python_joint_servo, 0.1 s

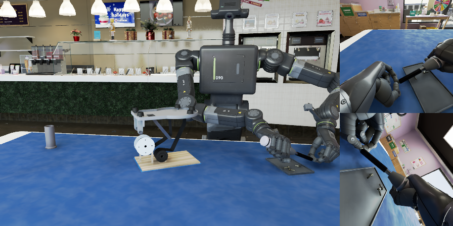R joints 53 -5 -76 69 -19 -50 48, 584 168 31, 62 -5 -78, 63 62 46, 0, tips 36 65 102, 20 35 72, 5 34 71, -9 29 67, -21 28 66. L joints 33 69 -54 106 36 -29 87, 497 301 12, 21 -53 -82, -93 -36 0, 0, tips 17 -39 106, 20 -52 108, 7 -45 63, -10 -43 56, -22 -42 51. Torso joints 254. Base. Camera 1491 -43 381, -97 -17 -20, -18 98 -1
right.servo_j([0.931, -0.080, -1.333, 1.205, -0.327, -0.878, 0.836])
right.gripper.move(0.000)
right.move_thumb(0.036, 0.065, 0.102)
right.move_index(0.020, 0.035, 0.072)
right.move_middle(0.005, 0.034, 0.071)
right.move_ring(-0.009, 0.029, 0.067)
right.move_little(-0.021, 0.028, 0.066)
left.servo_j([0.575, 1.200, -0.947, 1.848, 0.621, -0.512, 1.515])
left.gripper.move(0.000)
left.move_thumb(0.017, -0.039, 0.106)
left.move_index(0.020, -0.052, 0.108)
left.move_middle(0.007, -0.045, 0.063)
left.move_ring(-0.010, -0.043, 0.056)
left.move_little(-0.022, -0.042, 0.051)
torso.move(0.254)
base.move(0.000, 0.000, 0.000)

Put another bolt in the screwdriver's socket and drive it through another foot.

right.servo_j([0.930, -0.087, -1.334, 1.203, -0.329, -0.887, 0.836])
right.move_thumb(0.033, 0.071, 0.098)
right.move_index(0.021, 0.045, 0.054)
right.move_middle(0.005, 0.043, 0.056)
right.move_ring(-0.011, 0.044, 0.054)
right.move_little(-0.023, 0.040, 0.046)
left.servo_j([0.573, 1.197, -0.945, 1.853, 0.615, -0.513, 1.520])
left.move_thumb(0.021, -0.048, 0.102)
left.move_index(0.021, -0.042, 0.100)
left.move_middle(0.006, -0.045, 0.063)
left.move_ring(-0.011, -0.043, 0.056)
left.move_little(-0.021, -0.041, 0.051)
